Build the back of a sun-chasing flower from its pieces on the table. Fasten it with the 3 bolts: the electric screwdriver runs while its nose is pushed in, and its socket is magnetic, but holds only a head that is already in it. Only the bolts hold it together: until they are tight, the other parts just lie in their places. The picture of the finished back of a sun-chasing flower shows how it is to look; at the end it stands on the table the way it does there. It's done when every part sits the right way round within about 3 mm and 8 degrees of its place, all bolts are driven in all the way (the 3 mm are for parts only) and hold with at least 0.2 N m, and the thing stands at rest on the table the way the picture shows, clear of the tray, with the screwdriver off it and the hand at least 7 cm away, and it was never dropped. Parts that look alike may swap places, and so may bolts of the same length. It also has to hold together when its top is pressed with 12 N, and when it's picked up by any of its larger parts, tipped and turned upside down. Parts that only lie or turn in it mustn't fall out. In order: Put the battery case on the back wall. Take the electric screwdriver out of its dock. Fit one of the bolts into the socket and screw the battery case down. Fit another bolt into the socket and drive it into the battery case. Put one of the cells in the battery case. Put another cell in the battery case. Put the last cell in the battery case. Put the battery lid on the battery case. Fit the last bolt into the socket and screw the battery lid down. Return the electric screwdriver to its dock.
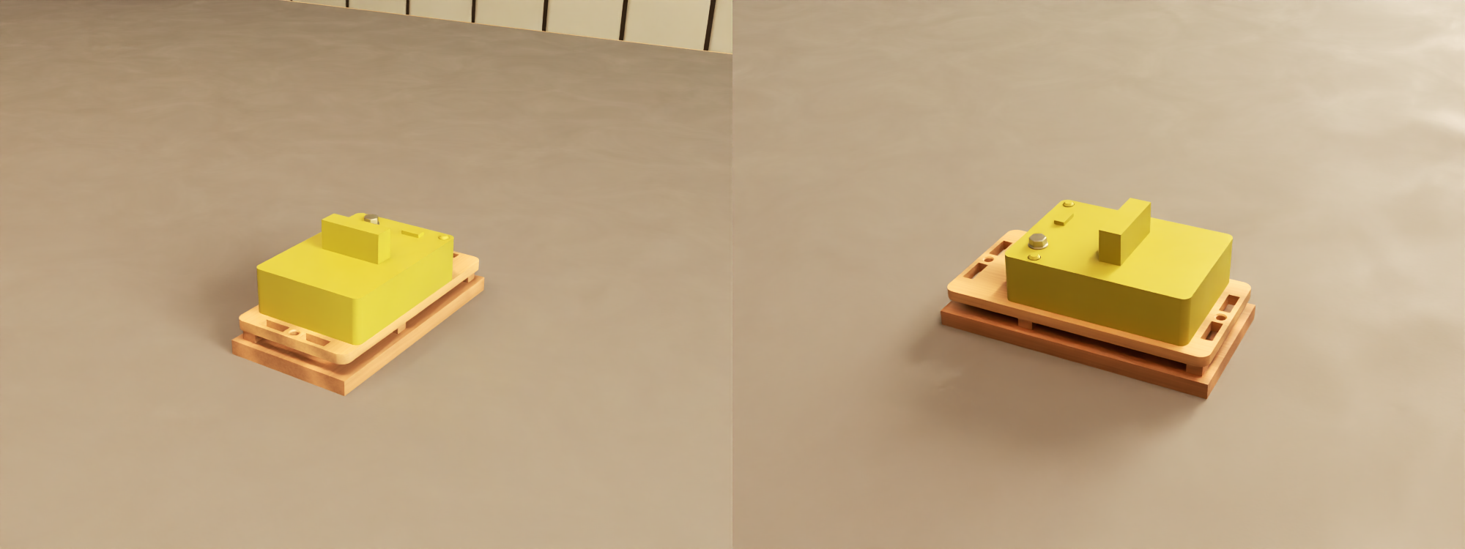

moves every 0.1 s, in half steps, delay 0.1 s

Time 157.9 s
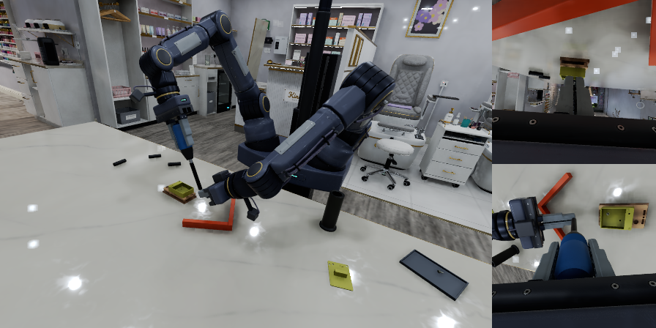C525 R459563406536590475426544550037e469482488 L472595398430553548443501417002e567512392

R508510497
R508510497
R501496502 L503496501500500500500
hold
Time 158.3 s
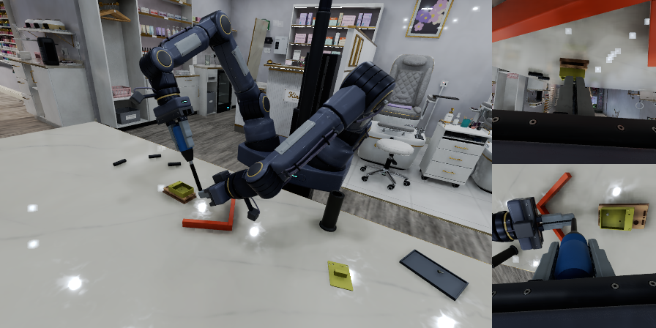C525 R460564406536590476425543550037e469482487 L472596398430553548444501417003e567512392

hold
L501498502
R503498501
hold
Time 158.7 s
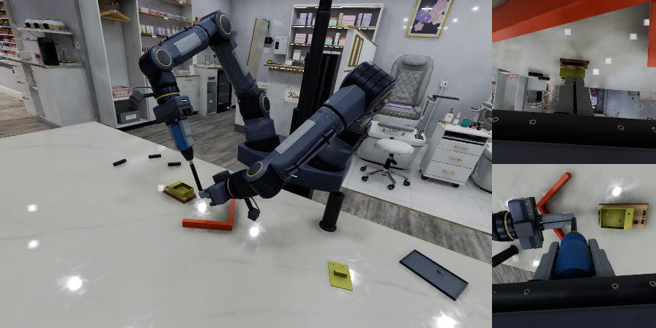C525 R459563406536590476425543550037e469482487 L472596398430554548444501417001e567511392

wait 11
R501496504
L501498502501500502514
L501498502500500500506
R503496501 L502500499500500500500
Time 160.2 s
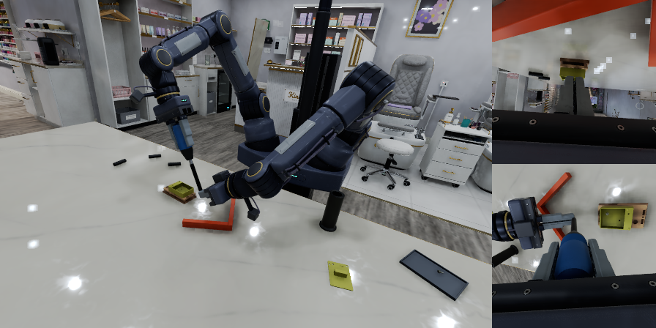C525 R459563406536590476425544550037e469482488 L472595398430553548444501417001e567512392

hold
L503500501500500500496
hold
L501498502500500500503
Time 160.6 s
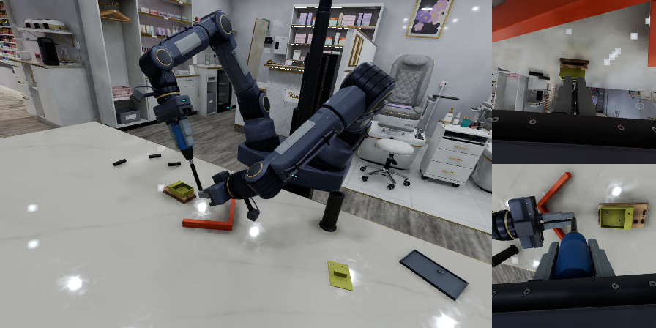C525 R460563406536590476425544550037e469482487 L472596398430553548444501417005e567512392

hold
R499490503
R494478506
R489468510
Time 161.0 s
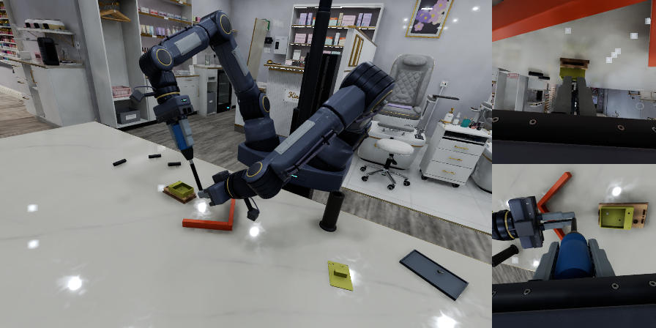C525 R459563406536590476425544550037e469482488 L472596398430553548444501417006e567512392

R487464511
R490470508 L503498501500500500534
R496484506
hold
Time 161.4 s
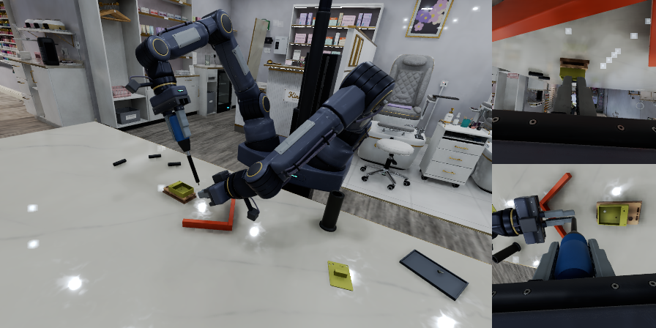C525 R457557408536590476425544550037e470481490 L472596398430553548444501417006e567512392

R501496502
hold
hold
hold
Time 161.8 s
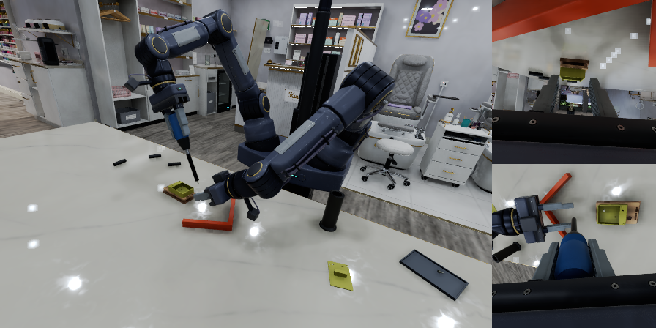C525 R457556408536590476425544550037e470481490 L472596398430553548444501417040e567512392

hold
hold
hold
hold
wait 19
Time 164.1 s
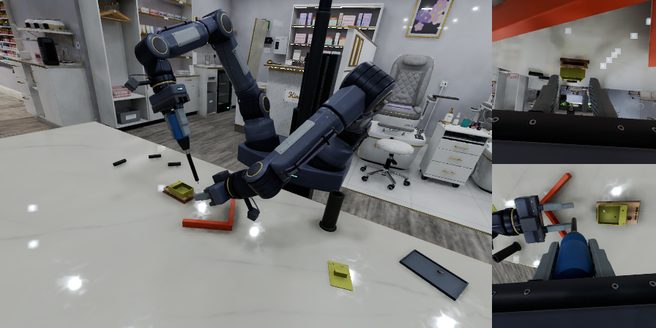C525 R457556408536590476425544550037e470481490 L472596398430553548444501417040e567512392

hold
hold
hold
hold
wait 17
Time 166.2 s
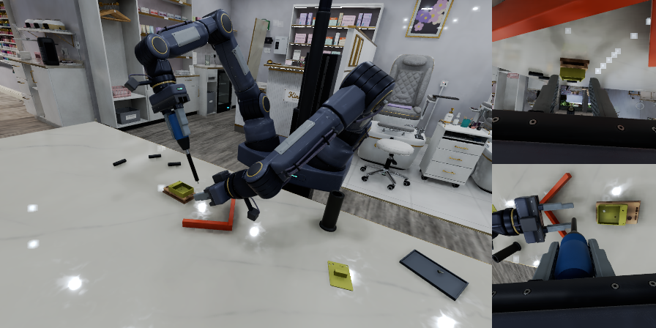C525 R457556408536590476425544550037e470481490 L472596398430553548444501417040e567512392

hold
hold
hold
hold
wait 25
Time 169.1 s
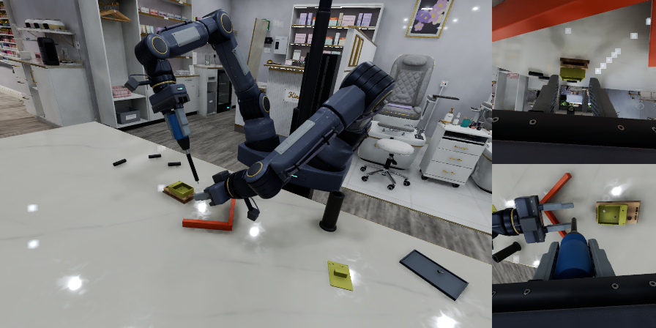C525 R457556408536590476425544550037e470481490 L472596398430553548444501417040e567512392

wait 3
R501496502501500502500 L503498501498500501534
R499496504505500509500
R495494510512500517500
R493494515518500528500
R488498521523500534500 L497500503
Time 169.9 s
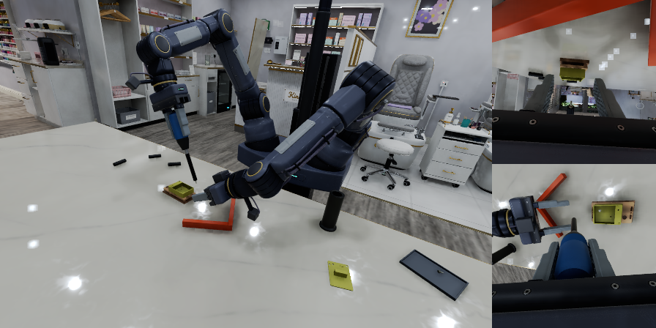C525 R456556409531593480423537552037e471480489 L472596398430554548444500417060e567511392

R489504523526500538500 L485502512499500498500
R488512521523500534500 L468504524496500495500
R493526515517500526500 L448506539492500490500
R495536510510500516500 L436508548492500488500
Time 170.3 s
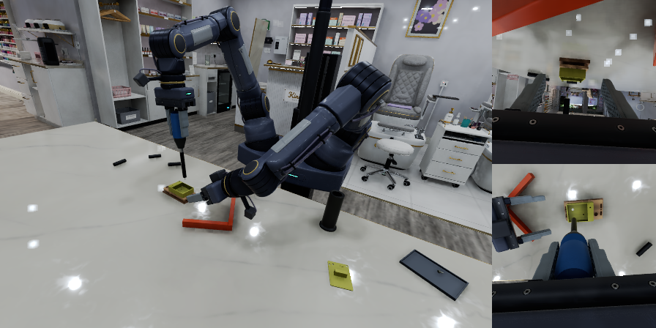C525 R453557413507600495418508556037e477478486 L469596400431555547444500417074e564512394

R498538507 L439512545492500490500
R501530502501500502500 L451518534494500494500
R503514501 L466522525
L480524516497500499500
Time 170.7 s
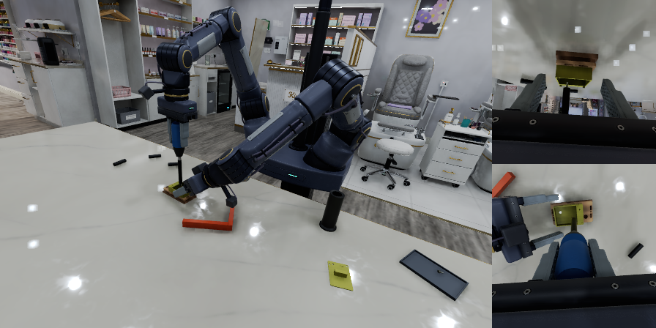C525 R452565414500600500417500556037e478479484 L457599408435562544443500418074e552512401

R503496501 L489522510
L494518508500500500460
L497510503500500500460
L500502500500500500460
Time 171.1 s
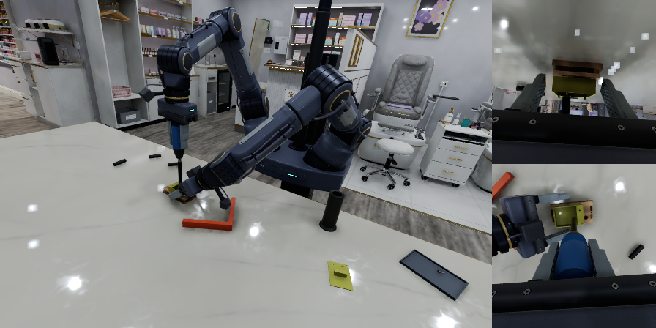C525 R452566414500600500417500556037e478479483 L454604411436563544443500418074e548516402

hold
L503498501500500500460
L503498501500500500460
L503498501500500500490
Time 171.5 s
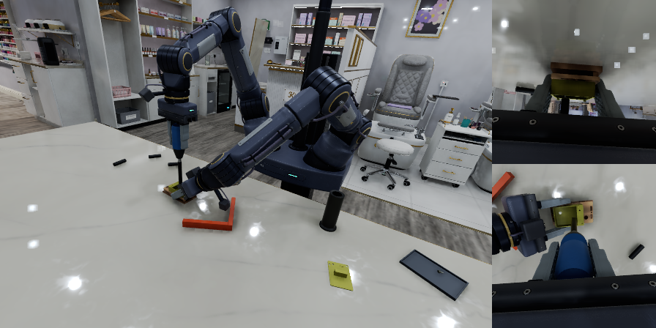C525 R452566414500600500417500556037e478479483 L453604411436563544443500418051e548516402

L503498501500500500490
L503498501498500501490
hold
hold
hold
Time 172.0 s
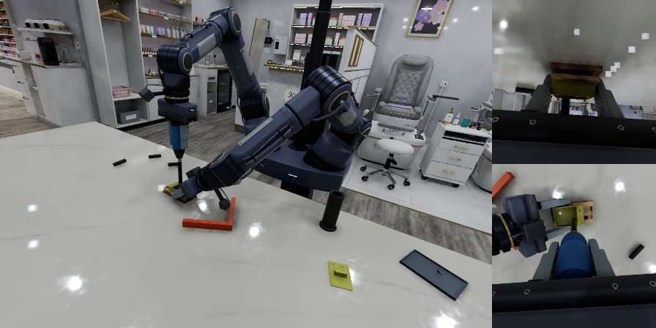C525 R452566414500600500417500556037e478479483 L453604411436563544443499418051e548516402

hold
hold
hold
hold
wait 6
